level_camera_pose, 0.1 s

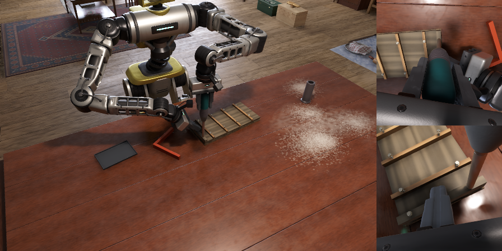R 34 835 962, 69 69 21, 30 0 -95, 0. L 58 686 920, 0 100 0, -97 0 -26, 34. Base. Camera 880, 0 65 76, 100 1 0
R508709491569569521530500405000 L515671480500600500403500474034 B500500500

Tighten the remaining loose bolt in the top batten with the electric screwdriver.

R508710491568570522530501405000 L515673480500600500403500474000
